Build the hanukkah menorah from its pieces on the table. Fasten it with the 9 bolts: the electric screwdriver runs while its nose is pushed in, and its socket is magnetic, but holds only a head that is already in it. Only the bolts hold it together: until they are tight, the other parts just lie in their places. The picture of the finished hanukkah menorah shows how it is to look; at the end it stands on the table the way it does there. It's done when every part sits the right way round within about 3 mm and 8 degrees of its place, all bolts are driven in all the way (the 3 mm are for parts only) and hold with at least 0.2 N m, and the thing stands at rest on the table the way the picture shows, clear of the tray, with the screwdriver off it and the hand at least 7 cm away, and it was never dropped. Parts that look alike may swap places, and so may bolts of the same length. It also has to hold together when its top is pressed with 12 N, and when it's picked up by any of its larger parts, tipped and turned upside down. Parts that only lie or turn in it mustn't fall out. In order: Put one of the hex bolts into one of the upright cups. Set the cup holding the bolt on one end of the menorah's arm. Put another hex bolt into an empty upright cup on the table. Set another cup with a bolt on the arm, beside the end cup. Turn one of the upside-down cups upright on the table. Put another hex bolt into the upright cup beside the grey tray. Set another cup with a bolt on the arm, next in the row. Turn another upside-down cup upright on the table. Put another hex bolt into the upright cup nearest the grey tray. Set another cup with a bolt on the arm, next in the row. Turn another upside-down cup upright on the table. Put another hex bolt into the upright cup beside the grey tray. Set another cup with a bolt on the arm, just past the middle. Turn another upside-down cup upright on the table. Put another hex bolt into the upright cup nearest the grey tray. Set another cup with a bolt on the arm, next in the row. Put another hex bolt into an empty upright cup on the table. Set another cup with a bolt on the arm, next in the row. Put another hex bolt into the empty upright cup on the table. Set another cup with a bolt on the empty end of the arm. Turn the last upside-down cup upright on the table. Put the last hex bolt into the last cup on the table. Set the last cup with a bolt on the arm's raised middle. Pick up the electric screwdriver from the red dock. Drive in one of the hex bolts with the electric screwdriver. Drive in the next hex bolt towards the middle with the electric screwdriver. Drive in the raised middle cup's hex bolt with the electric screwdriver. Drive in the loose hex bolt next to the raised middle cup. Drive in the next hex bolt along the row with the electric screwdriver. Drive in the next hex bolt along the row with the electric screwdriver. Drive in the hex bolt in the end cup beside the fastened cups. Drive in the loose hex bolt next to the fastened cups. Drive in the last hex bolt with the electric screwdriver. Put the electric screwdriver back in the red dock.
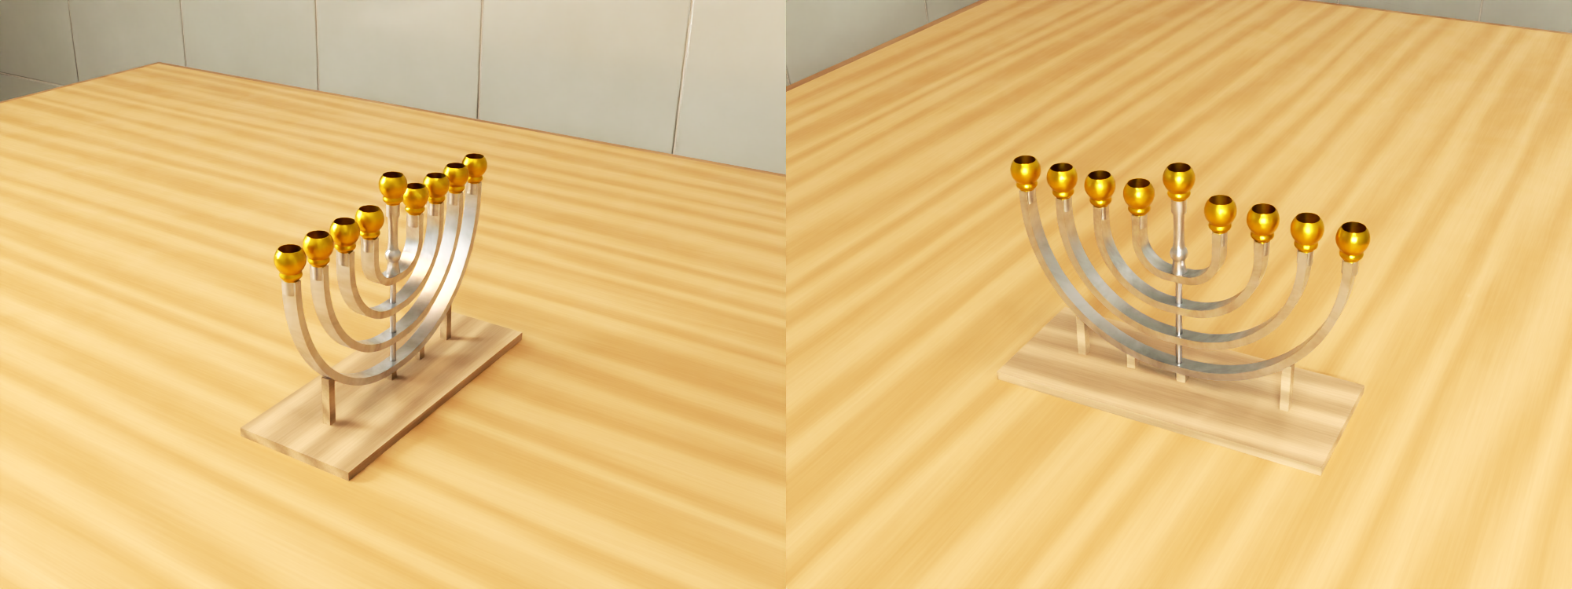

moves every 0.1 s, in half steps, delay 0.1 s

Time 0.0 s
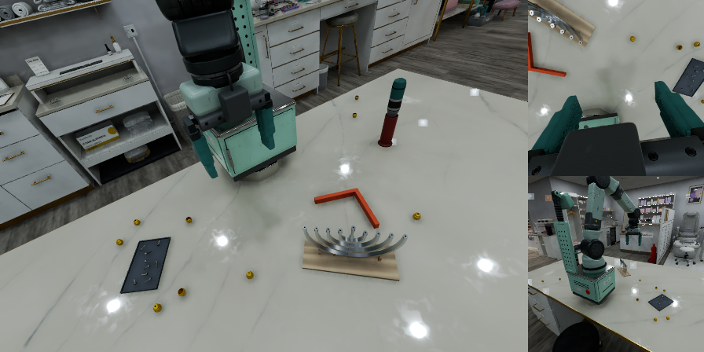C543 R479559325500600500414500449094e467457393

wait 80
R500494500500500500460
R498484500500500500460
R486480501502494500460
R462486499504484502500
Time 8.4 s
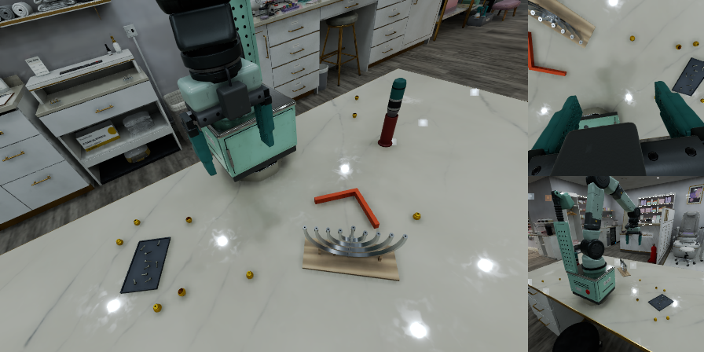C543 R478556325500600501415500447080e467457394

R438506499504474504460
R426534500506468504460
R418554500506466504460
R414562496506466506500
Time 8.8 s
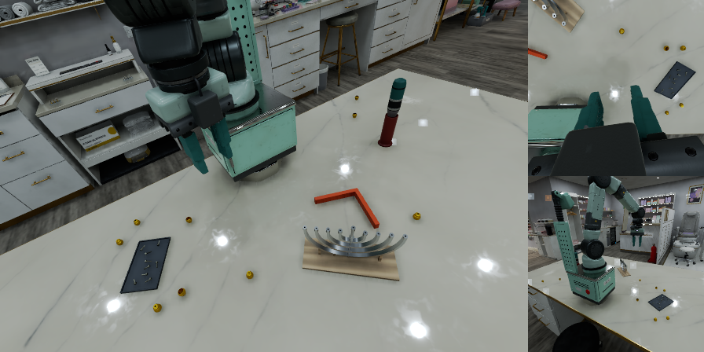C543 R466560325497600504426500433030e465457392

R416560496506466506500
R422562500506464506500
R422562502503464508500
R421562504503466508500
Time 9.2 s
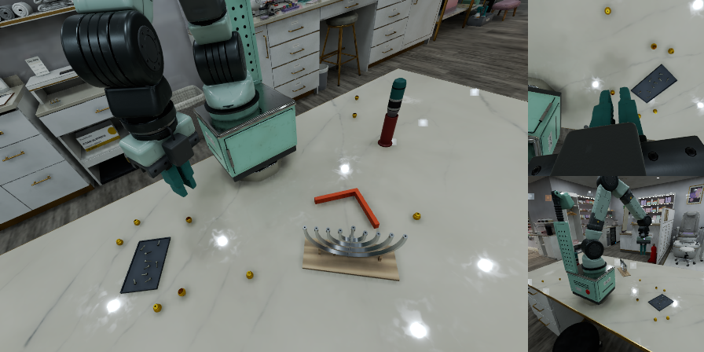C543 R449573324492599506446501416011e462460382

R419560504503466508500
R418560502501466508500
R418560500501466508500
R418560500501466508500
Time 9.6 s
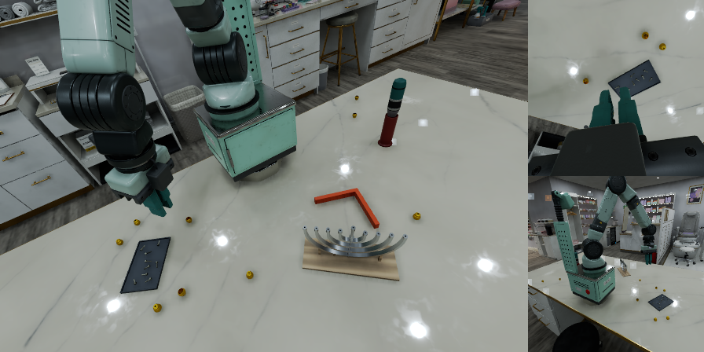C543 R431586325485599505469500405011e457465373

R416558498501466508500
R416556498501468508500
R428548499499472508500
R442540500498476506500
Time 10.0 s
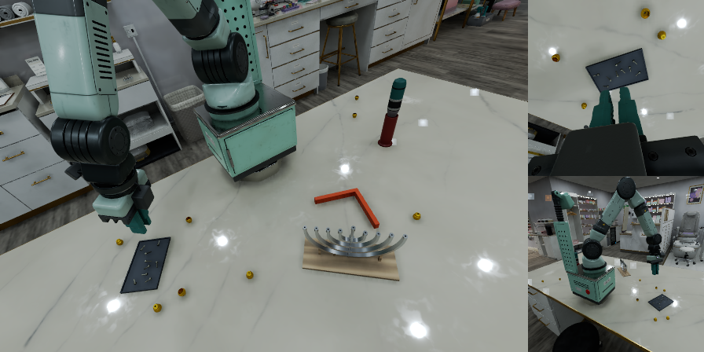C543 R414599325479598502492501400011e448472363

R458530501500482504500
R472522500500488504500
R484512501500494502500
hold
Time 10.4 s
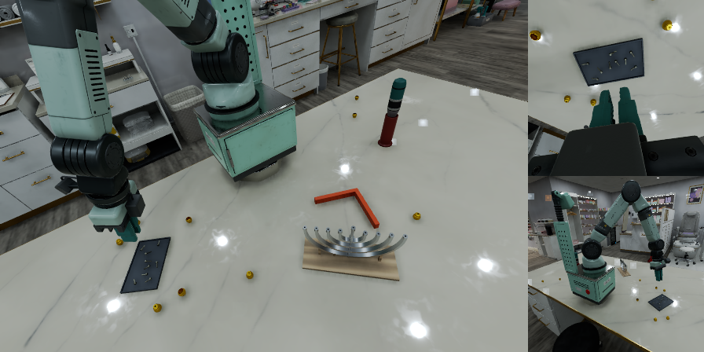C543 R406605325476597499504500400011e443476359

R498500500
hold
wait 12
R500496500
R500484500500498500500
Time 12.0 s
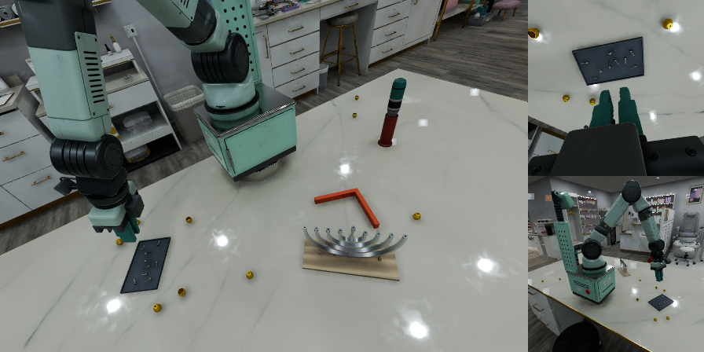C543 R405605325476597499504500400011e443477358

R496482504500494496500
R485504513501484488500
R474536522501474480500
R470568528504466476500
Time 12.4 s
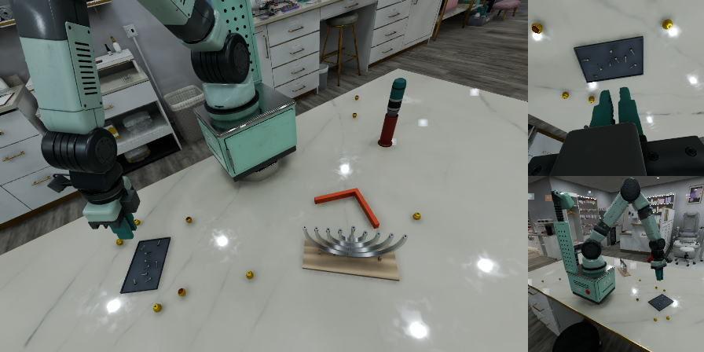C543 R404603326480598498510500400011e438475362

R468586530506464474500
R468592528506464474500
R472584522506468476500
R479570518507474482500
